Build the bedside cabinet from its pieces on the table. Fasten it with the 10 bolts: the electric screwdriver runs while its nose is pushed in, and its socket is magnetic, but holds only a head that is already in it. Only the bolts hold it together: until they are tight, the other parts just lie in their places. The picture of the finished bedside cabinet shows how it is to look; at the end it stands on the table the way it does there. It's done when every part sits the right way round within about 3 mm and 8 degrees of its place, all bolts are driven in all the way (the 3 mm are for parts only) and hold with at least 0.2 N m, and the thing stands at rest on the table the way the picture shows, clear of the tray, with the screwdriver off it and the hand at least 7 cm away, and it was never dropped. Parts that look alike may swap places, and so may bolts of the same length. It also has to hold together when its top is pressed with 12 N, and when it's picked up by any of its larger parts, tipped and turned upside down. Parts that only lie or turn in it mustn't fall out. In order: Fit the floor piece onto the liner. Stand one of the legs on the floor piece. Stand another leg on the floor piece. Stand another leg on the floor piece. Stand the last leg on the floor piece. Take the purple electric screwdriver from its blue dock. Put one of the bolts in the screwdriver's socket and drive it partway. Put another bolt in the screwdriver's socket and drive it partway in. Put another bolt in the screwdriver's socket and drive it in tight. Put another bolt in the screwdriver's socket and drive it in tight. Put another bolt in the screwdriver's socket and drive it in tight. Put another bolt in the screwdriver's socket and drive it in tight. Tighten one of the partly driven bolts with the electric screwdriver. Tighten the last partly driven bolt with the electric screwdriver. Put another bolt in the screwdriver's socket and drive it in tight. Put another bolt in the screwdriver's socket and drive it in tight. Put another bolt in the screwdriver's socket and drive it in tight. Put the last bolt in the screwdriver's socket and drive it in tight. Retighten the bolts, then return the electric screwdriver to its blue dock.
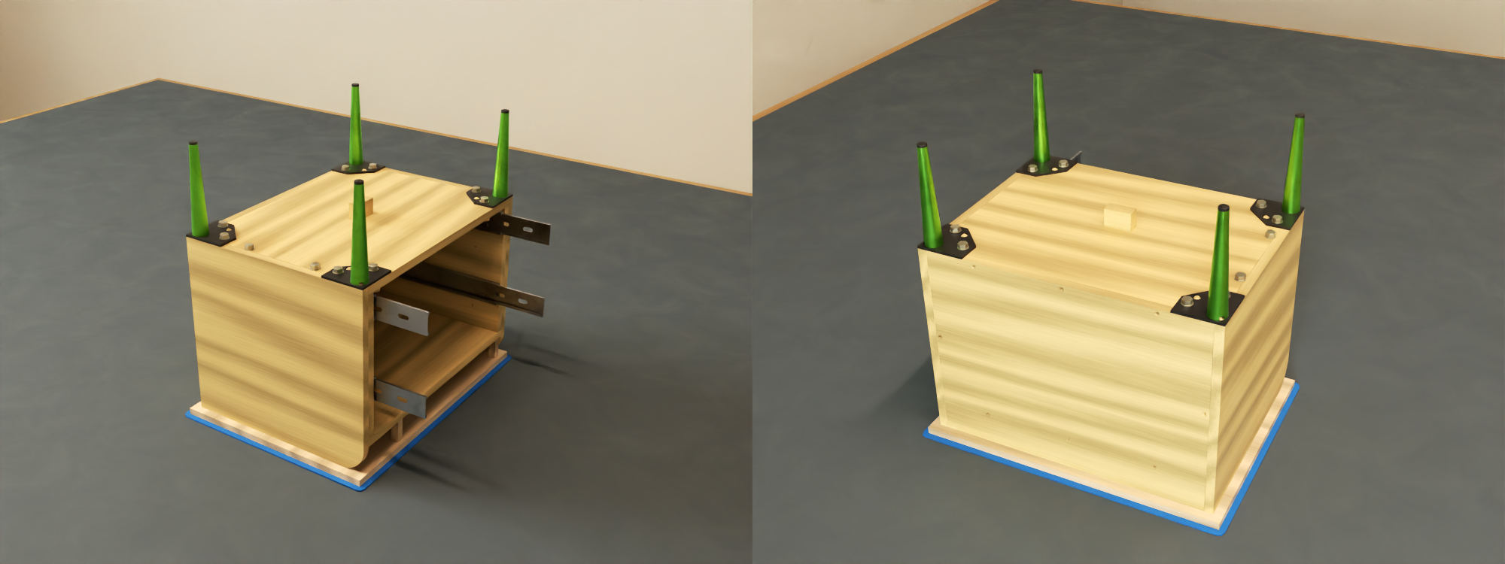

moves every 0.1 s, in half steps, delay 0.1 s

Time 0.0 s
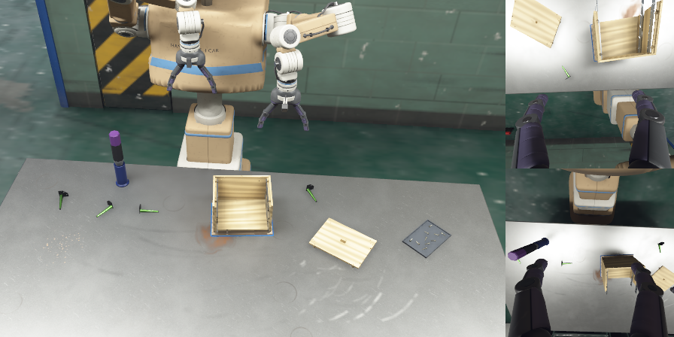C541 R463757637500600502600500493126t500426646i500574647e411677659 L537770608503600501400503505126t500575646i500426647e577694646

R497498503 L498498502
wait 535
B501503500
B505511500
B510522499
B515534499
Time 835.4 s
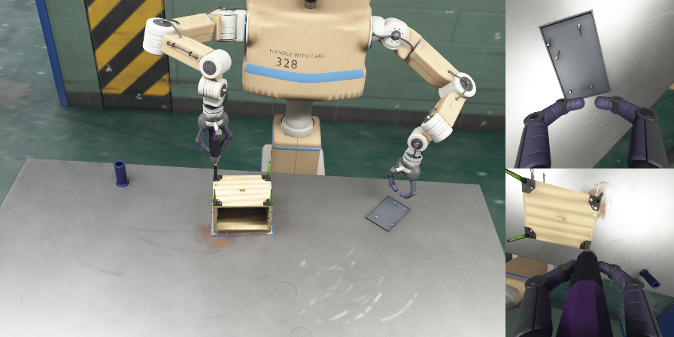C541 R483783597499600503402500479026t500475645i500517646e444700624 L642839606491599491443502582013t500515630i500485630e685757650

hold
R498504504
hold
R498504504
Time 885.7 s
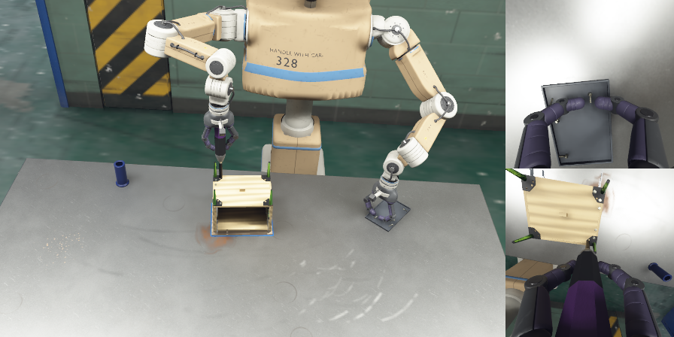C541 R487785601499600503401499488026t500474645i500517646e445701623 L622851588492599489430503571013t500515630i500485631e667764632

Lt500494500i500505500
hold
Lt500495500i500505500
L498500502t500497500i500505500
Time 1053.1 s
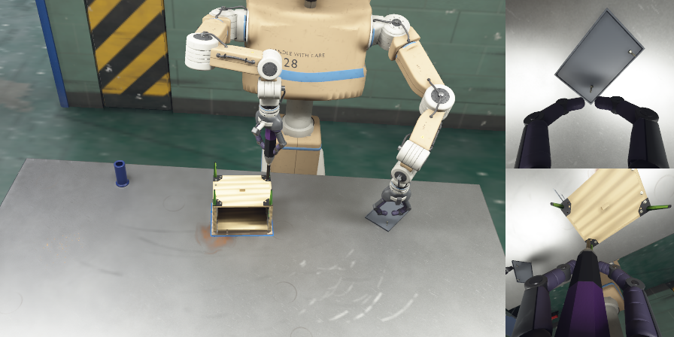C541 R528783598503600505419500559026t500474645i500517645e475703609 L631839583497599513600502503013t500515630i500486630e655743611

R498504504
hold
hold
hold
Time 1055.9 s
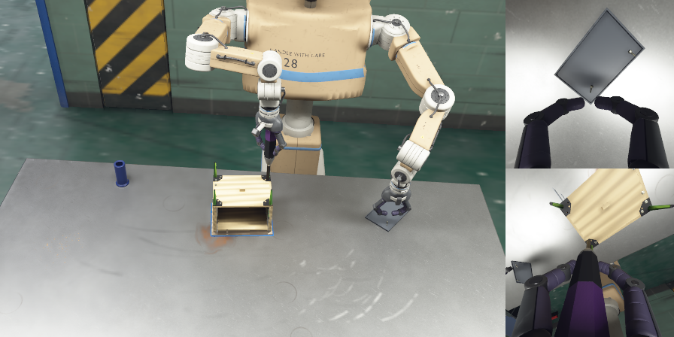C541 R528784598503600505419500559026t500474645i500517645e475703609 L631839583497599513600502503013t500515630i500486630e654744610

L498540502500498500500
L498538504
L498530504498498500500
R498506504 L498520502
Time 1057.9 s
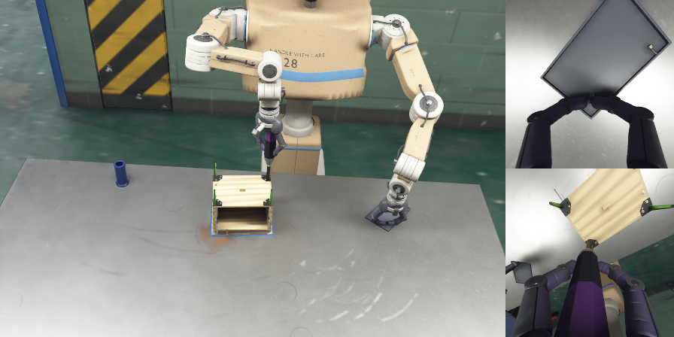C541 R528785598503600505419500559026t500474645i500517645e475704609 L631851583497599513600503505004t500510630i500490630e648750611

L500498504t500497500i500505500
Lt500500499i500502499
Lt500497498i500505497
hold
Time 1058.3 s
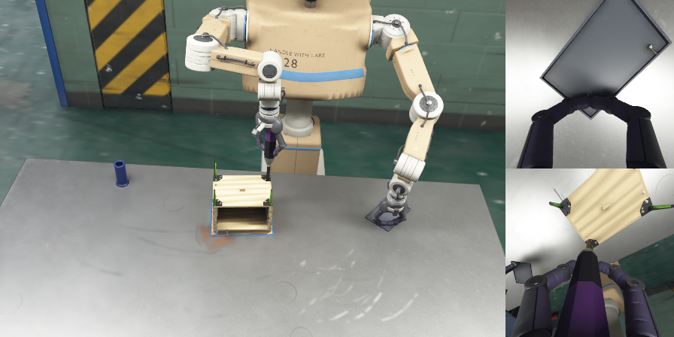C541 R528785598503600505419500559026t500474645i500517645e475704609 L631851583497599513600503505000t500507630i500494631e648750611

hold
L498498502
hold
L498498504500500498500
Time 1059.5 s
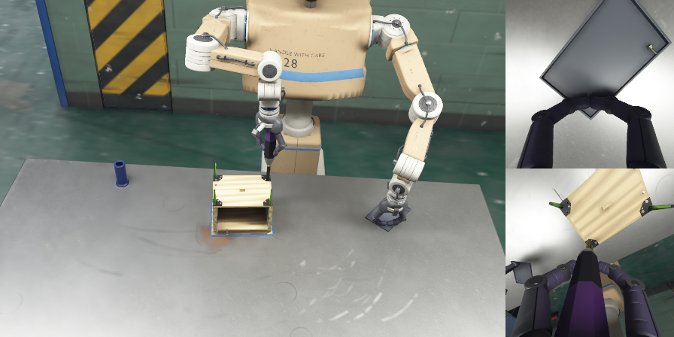C541 R528785598503600505419500559026t500474645i500517645e475704609 L631852583497599513600502505000t500507630i500494630e648750611

Ri500463479
R496502504 L500494504
R496496504 L498486504
R498486504 L498476502
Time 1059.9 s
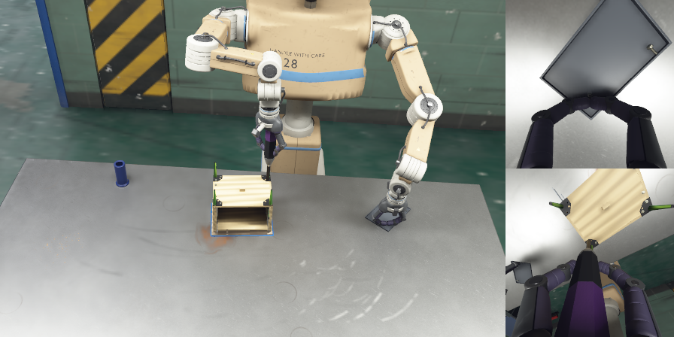C541 R528785598503600505419500559026t500474645i500517645e475704609 L631851583497599513600502505000t500507630i500494630e648753612

R498480504e504478504 L498464502500500500500
R498470504i500462478e504466508 L498458502
R498454504i500462477e503452514 L498458504
R498448504e505448516 L500468506
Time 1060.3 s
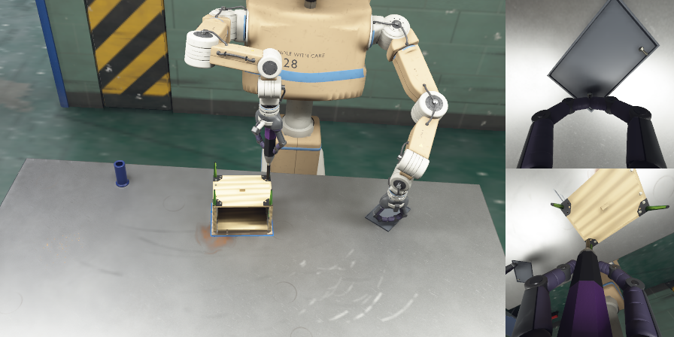C541 R528781598503600505419499559026t500474645i500517646e475700610 L631846583497599513600502505000t500507630i500494630e652750612

R498448502e505448518 L500478504
R500460502e507458516
R498478502
hold
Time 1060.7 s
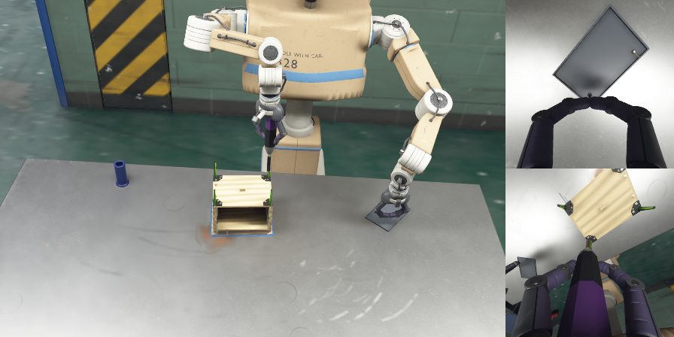C541 R528773599503600505419499559026t500474645i500517646e475690613 L631842583497599513600502505000t500507630i500494630e654748612

hold
hold
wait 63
R498494504
R500478504500506500500e504484506 L496488504500496506500e506488498
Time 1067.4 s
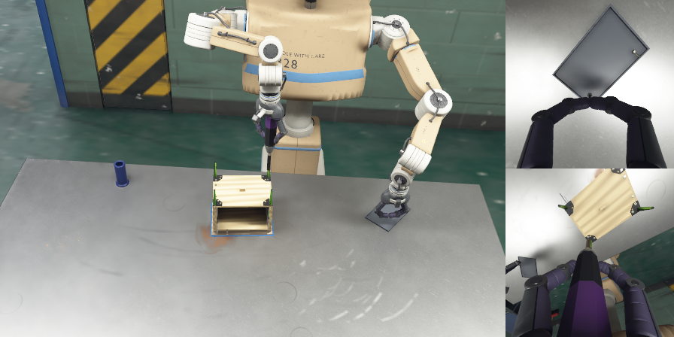C541 R528772598503600505419499559026t500474645i500517646e475689613 L631842583497599513600502505000t500507630i500494630e654748612

R504458506500514500500e507464516 L492476506501492514500
R521442519500524500500e519446525 L486472509501488524500e534482509
R544434536500534500500e531436533 L485480513501486530500
R562440549500538500500e543446530 L485486513501484532500
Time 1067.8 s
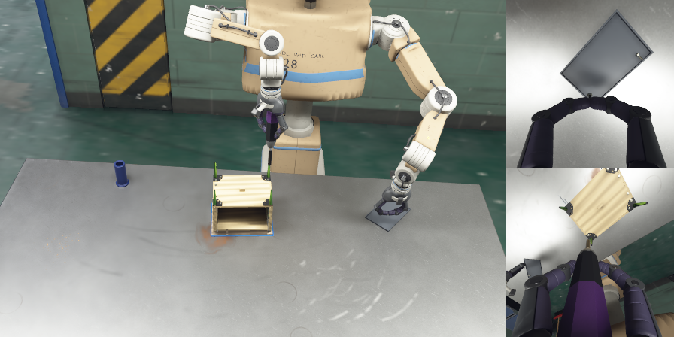C541 R530766599503600505425499566026t500474645i500517646e477683616 L629839584488598513599511510000t500507630i500494630e658746613

R570456555500536500500 L485488515501484532500
R562472549502528500500 L485486513501484532500
R546480538502522498500 L482486511501484534500
R525486523 L481488513501484534500
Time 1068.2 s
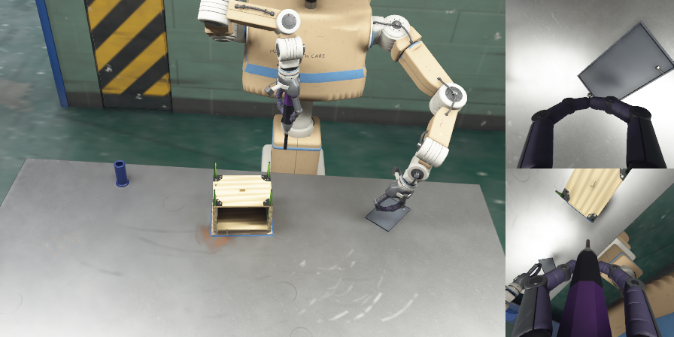C541 R543757609504600504443499582026t500474645i500517646e486675621 L626836586466593511593532521000t500507630i500494630e667747619

R509492512500506498500 L479488513501484532500
L479486515501482532500
R496496504500500500500 L477484515503482532500
L475484515505482532500
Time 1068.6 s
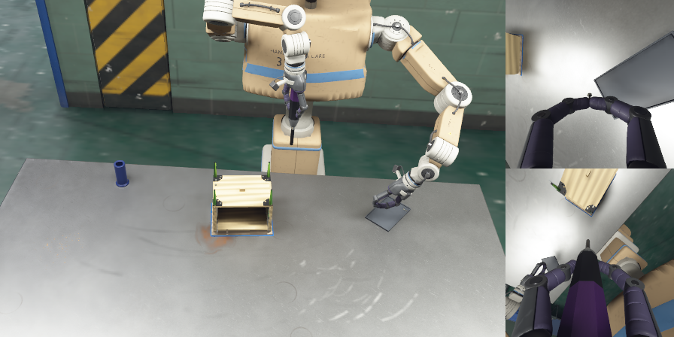C541 R547756611505600504448499586026t500474645i500517646e488675621 L621834588444583507580551531000t500507630i500494630e673750625

L473484515505482532500
L471484517507482532500
L467482519511480534500
R498496502 L461478522513478533500
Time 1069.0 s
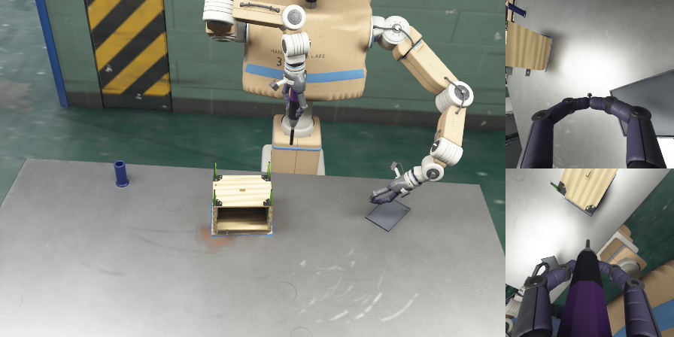C541 R547755611505600504448499585026t500474645i500517646e488675621 L615831590427568502563565543000t500507630i500494630e677753632

L455474526517478531500
L447470530521476531500
L441470531525476531500
L437468533527476531500
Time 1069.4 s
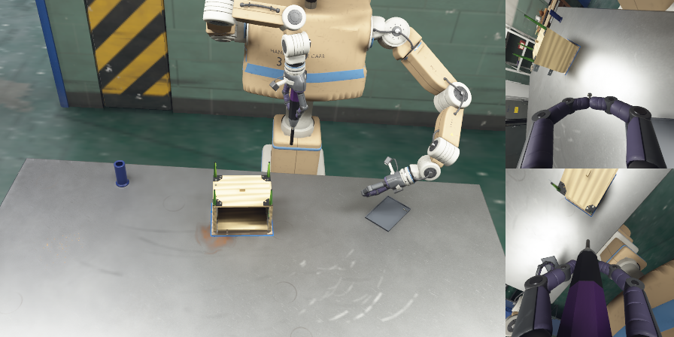C541 R547756611505600504448499585026t500474645i500517646e488675621 L605826595414551497539570560000t500507630i500494630e678759639

L435466535529476529500
L435464535533478525500
L433464535533478523500
L429464535533478523500
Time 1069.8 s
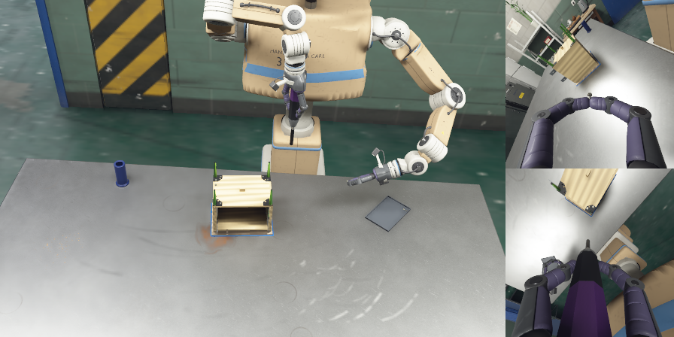C541 R547756611505600504448499585026t500474645i500517646e488675621 L592818601407535491515560579000t500507630i500494630e678765649

L429464535535478523500
L431464535533480521500
L431464537533478521500
L431464537533478525500e474532551
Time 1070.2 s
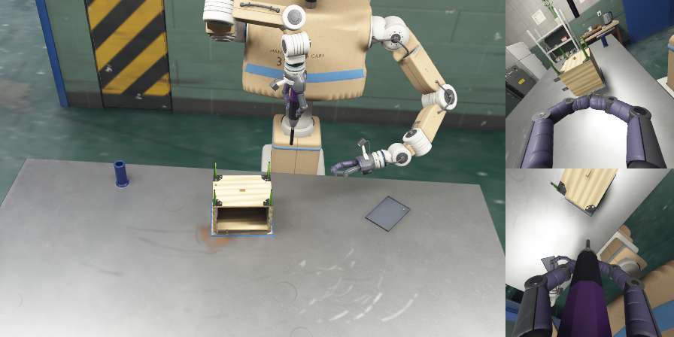C541 R547756611505600504448499585026t500474645i500517646e488675621 L578811606404524484494540591000t500507630i500494630e675772658

L431464535531476529500
L437468533525476529500
L443470530521476527500
L447474522519478523500
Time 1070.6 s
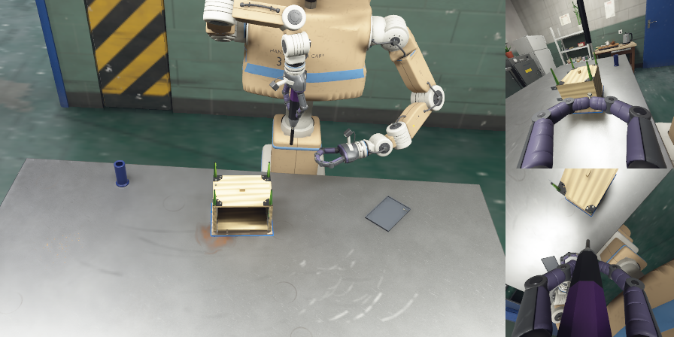C541 R547756611505600504448499585026t500474645i500517646e488675621 L565803612405511472474516595000t500507630i500494630e668779670

L446474512515482519500
L438474499511486514500
L431476485506492508500
L437472483
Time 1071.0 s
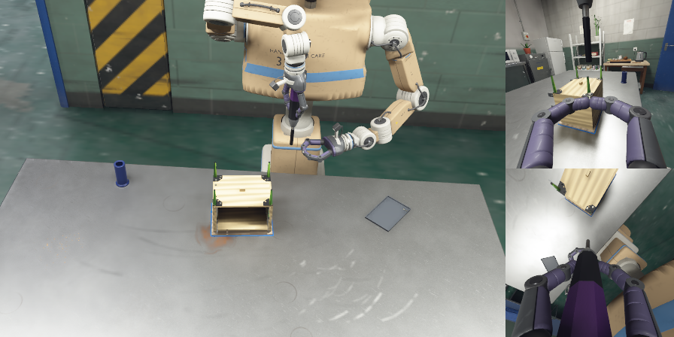C541 R547756611505600504448499585026t500474645i500517646e488675621 L554798614408502460460501592000t500507630i500494630e658785678

L457468486
L478474493
L492486500
hold
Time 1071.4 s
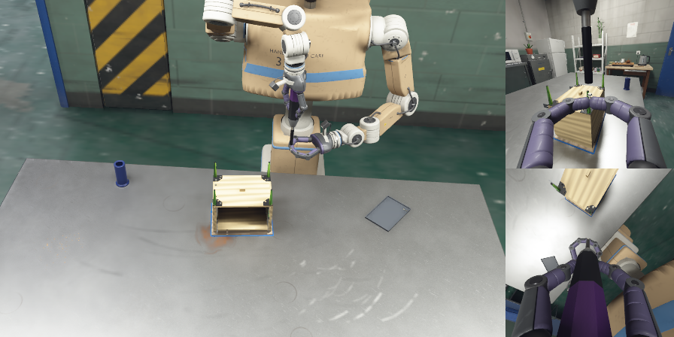C541 R547756611505600504448499585026t500474645i500517646e488675621 L545793610409501459459499591000t500507630i500494630e650788676

hold
hold
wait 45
L498494500500502500500
L498486498500508500500
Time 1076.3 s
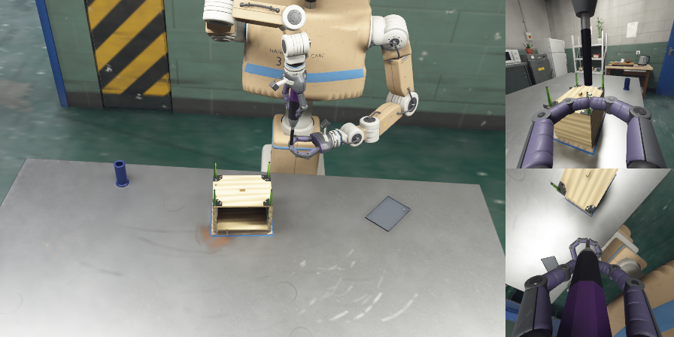C541 R547756611505600504448499585026t500474645i500517646e488675621 L545792610409501459459499591000t500507630i500494630e650788676

L500484498500512500500
L500484500
L500488502
hold
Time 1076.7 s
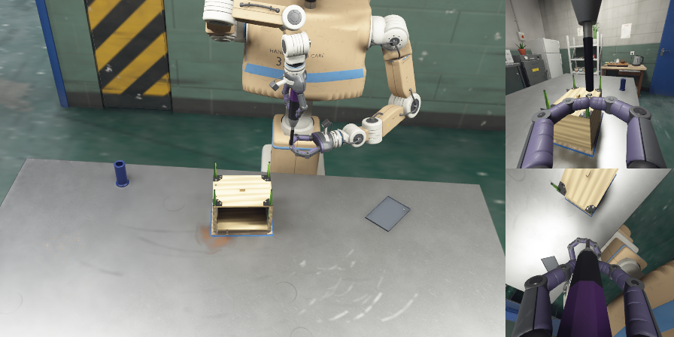C541 R547756611505600504448499585026t500474645i500517646e488675621 L545790610407501464464499593000t500507630i500494630e652788672

L498496502500498500500
L498496502
L498496502500498500500
L500496502498498500500
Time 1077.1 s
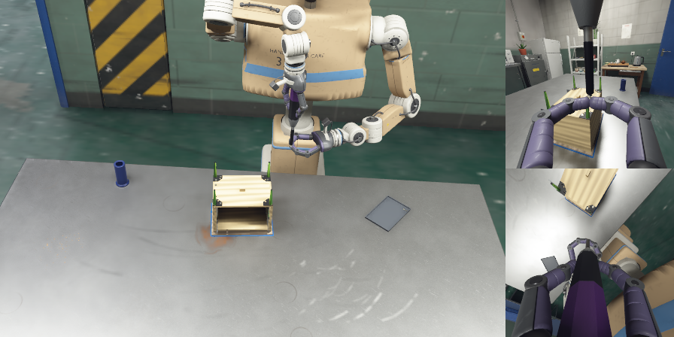C541 R547756611505600504448499585026t500474645i500517646e488675621 L545789610407501464464499593000t500507630i500494630e651788672

L498496502498496500500
hold
L498496504500498500500
hold
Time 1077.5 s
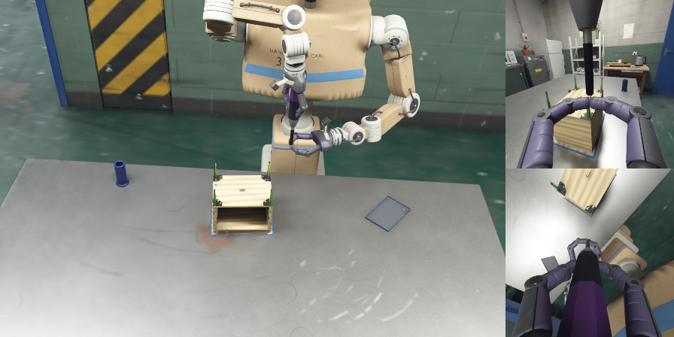C541 R547756611505600504448499585026t500474645i500517646e488675621 L545789610408501462462500592000t500507630i500494630e651788673

L500496502500498500500
L500496502500496500500
hold
L498496502500498500500
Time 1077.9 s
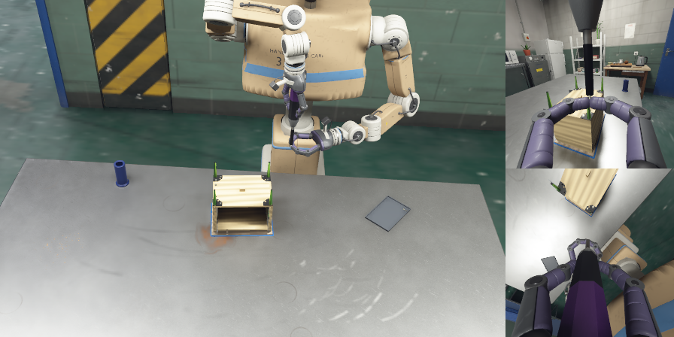C541 R547756611505600504448499585026t500474645i500517646e488675621 L545789610408501461461500592000t500507630i500494630e651788674

L498496502500498500500
hold
L498496502500498500500i500505497
L498496502500498500500
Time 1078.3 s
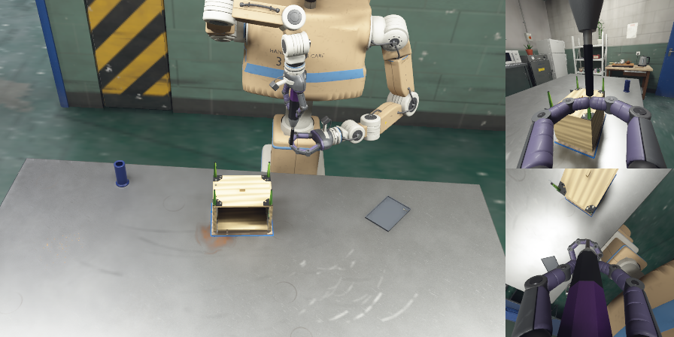C541 R547755611505600504448499585026t500475645i500517646e488675621 L545789610409501459459499591000t500507630i500494630e651788675

L498496502500498500500
L498496502500498500500
L498496502500496500500
hold
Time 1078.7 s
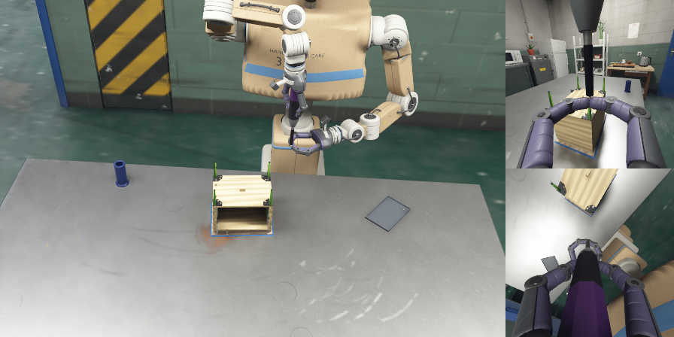C541 R547755611505600504448499585026t500475645i500517646e488675621 L545788610409501458458499591000t500507630i500494630e650788676

L500498504
L500498502500498500500
hold
L498496502500498500500
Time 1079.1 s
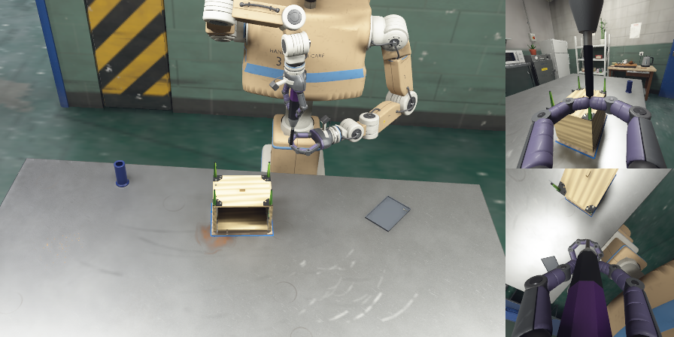C541 R547755611505600504448499585026t500475645i500517646e488675621 L545788610410501456456499590000t500507630i500494630e650788677

L498500504498500500500
L498504502498506500500
L500512502500508500500
L500522502500506498500
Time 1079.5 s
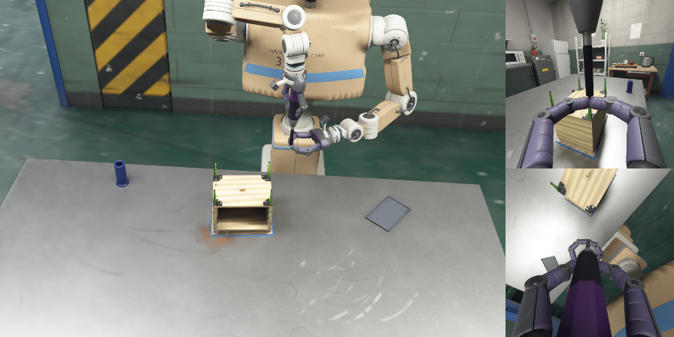C541 R547756611505600504448499585026t500474646i500517646e488675621 L544789610410500457457500590000t500507630i500494631e650788677

L500520502
L498510502500502500500
Lt500498499
hold
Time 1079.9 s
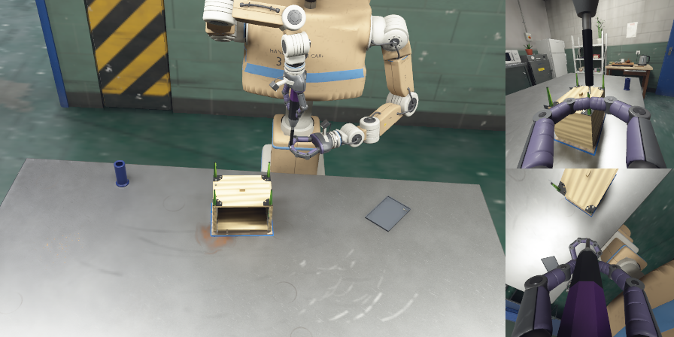C541 R547756611505600504448499585026t500474645i500517646e488675621 L545792610409501460460500591000t500506629i500496630e650788675

hold
Le477504519
hold
hold
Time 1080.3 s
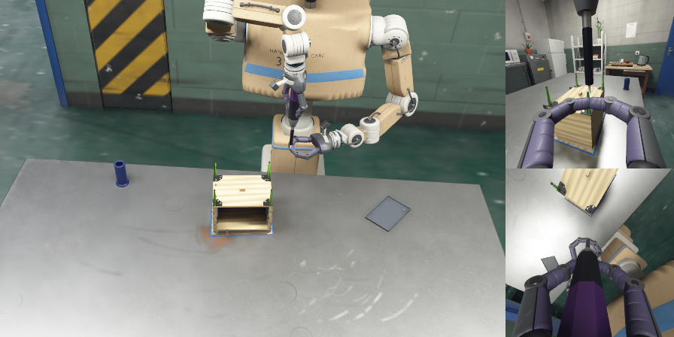C541 R547756611505600504448499585026t500474645i500517646e488675621 L545792610408500460460499592000t500506629i500495630e649788676

hold
L500498502
hold
hold
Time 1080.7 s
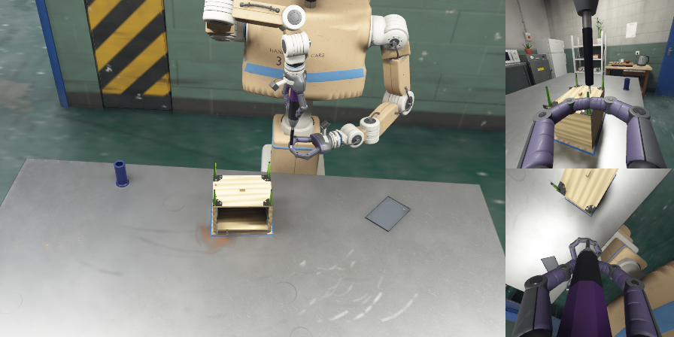C541 R547756611505600504448499585026t500474645i500517646e488675621 L545793610408501460460499592000t500506629i500495630e647789677

hold
hold
hold
hold
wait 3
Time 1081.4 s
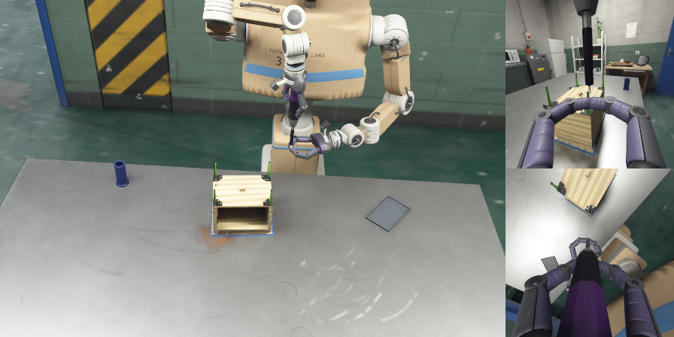C541 R547756611505600504448499585026t500474645i500517646e488675621 L545793610408501460460499592000t500506629i500495630e647789678

hold
hold
hold
hold
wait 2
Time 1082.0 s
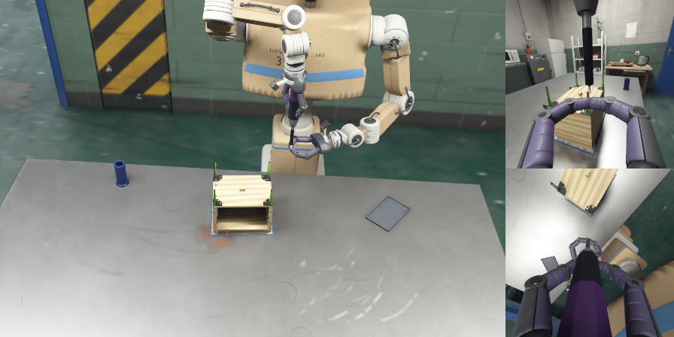C541 R547756611505600504448499585026t500474645i500517646e488675621 L545793610408501460460499592000t500506629i500495630e647789678

hold
hold
hold
hold
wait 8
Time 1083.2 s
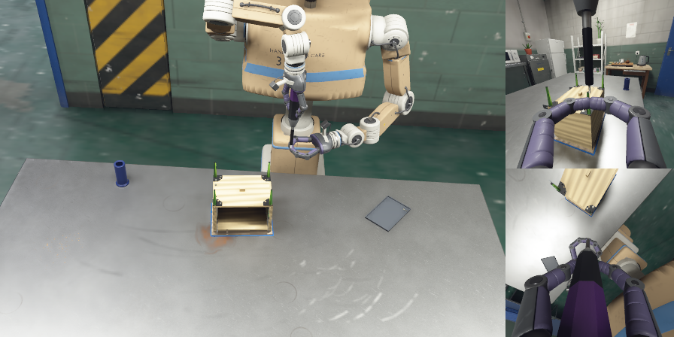C541 R547756611505600504448499585026t500474645i500517646e488675621 L545793610408501460460499592000t500506629i500495630e647789678

hold
hold
hold
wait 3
R494490494 L516500507t500499499i500502499
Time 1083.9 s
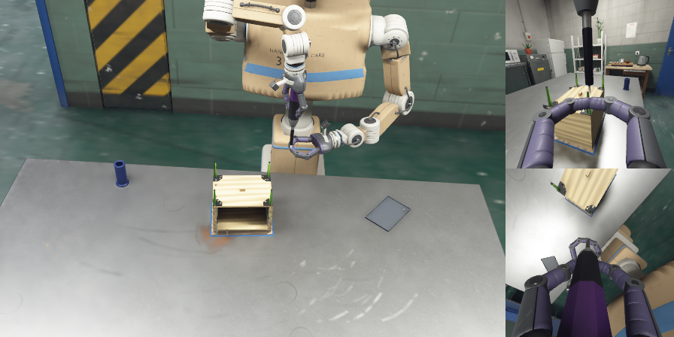C541 R547756611505600504448499585026t500474645i500517646e488675621 L545793610408501460460499592000t500506629i500495630e647789678

R489486480e498488510 L539504516t500501500i500499500
R478488455 L565512523t500505501i500494501
R467496431 L585520522t500503501i500496501
R456504412 L599528512t500506501i500493501
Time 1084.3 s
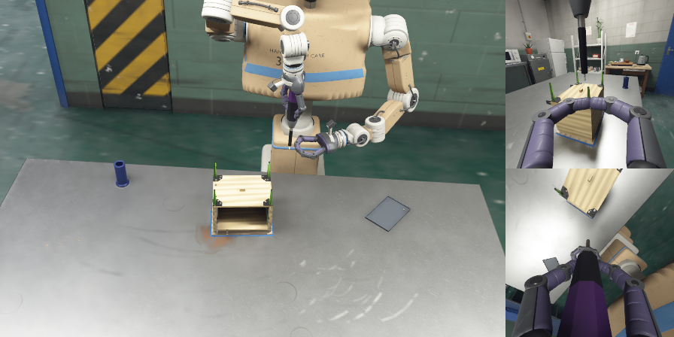C541 R545754607505600504448499585026t500474645i500517646e488673622 L552794613408501460460499592000t500508630i500494630e653786681

R452508404 L602534498t500502500i500497500
R454514408 L602538488t500504500i500495500
R456522414 L605540486498500500500t500502500i500498500
R463534433 L601536486483510487500t500503500i500497500
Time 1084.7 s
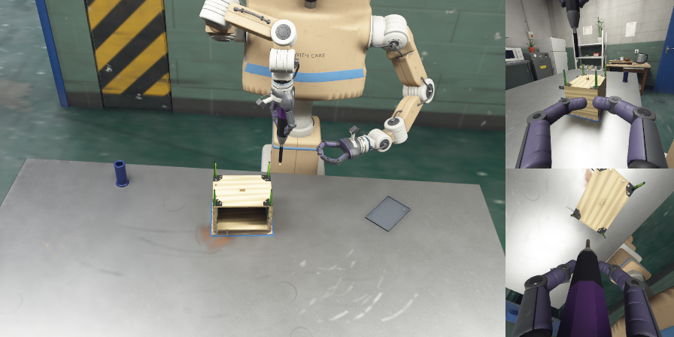C541 R536757588505600505448498585026t500474645i500517646e488676620 L573801613408501460460499592008t500512630i500488630e667780683

R470546449 L595532484465522469500
R481554469i500462476 L583528482446530458500t500501500i500499500
R489558482 L579526485434532455500
R494552496 L580524487428534457500
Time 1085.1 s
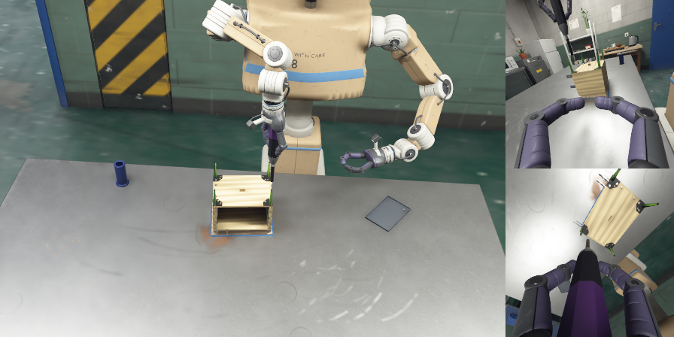C541 R530766576505600505448498585026t500474645i500517646e490683615 L592809610405510471474526593013t500515630i500486631e679771673

R496544504i500462477 L582524487424534461500
R498528504 L584526486422534463500
R498512504 L584528486420534463500
L578526487422536463500
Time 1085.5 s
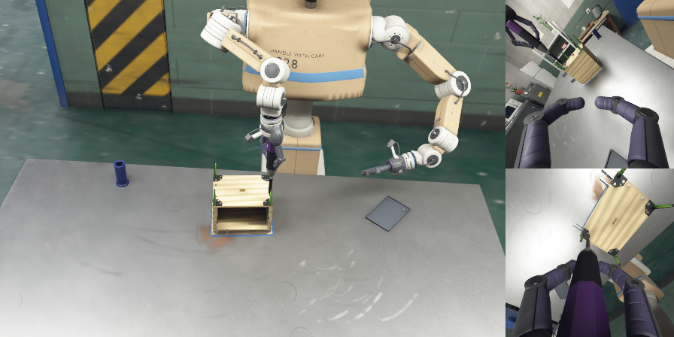C541 R530777575505600504448499585026t500474646i500517646e489689612 L609816608405525484507573568013t500515630i500486631e686760661

L574522487424540461500
L570520489430542457500
L570518489434544453500
L568518491442546446500
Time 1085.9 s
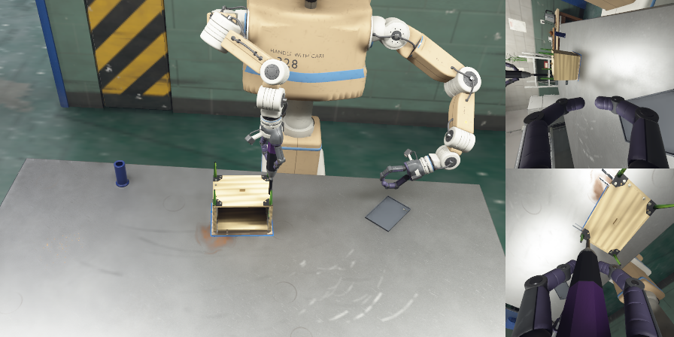C541 R530777575505600504448499585026t500474646i500517646e488689612 L626824606410543491542589516013t500515630i500486631e690751653

L564516493449548438500
L554514494461550430500
L546512494471548425500
L540518494479546421500
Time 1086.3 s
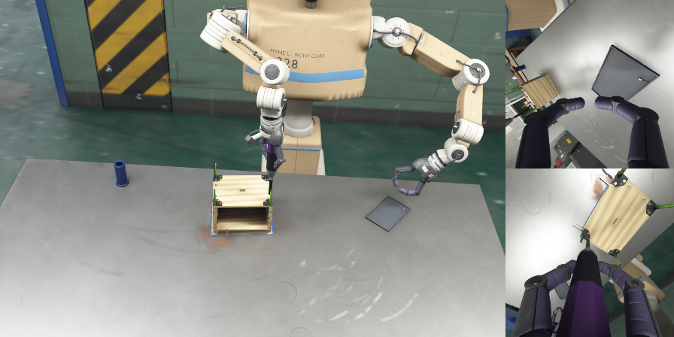C541 R530777575505600504448499585026t500474646i500517646e488689612 L641829603433574496571563468013t500515630i500486631e692743650

L532524497487544418500
L518532495493538426500
L504540496497530438500
L496532498500518462500
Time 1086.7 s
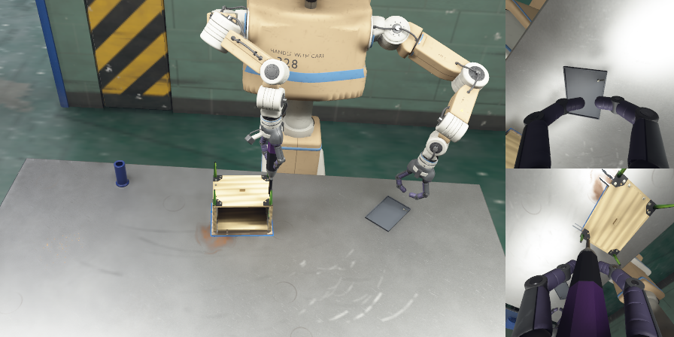C541 R530777575505600504448499585026t500474646i500517646e488689612 L651835602480598501578516439013t500515630i500486631e688743641

L494514502499508482500
L494502504
L496498506500500498500
hold
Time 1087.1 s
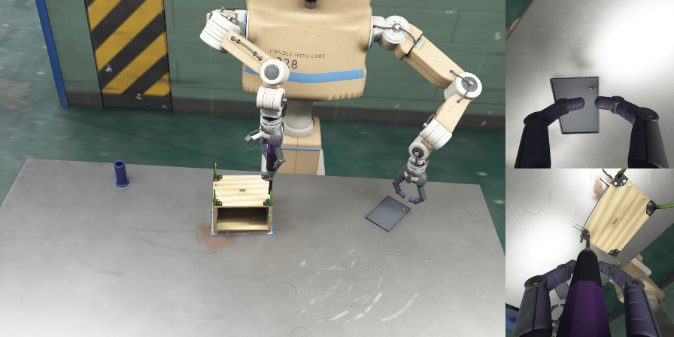C541 R530777575505600504448499585026t500474646i500517646e488689612 L651839601497600501574503433013t500515630i500486631e683747635

hold
hold
hold
hold
hold
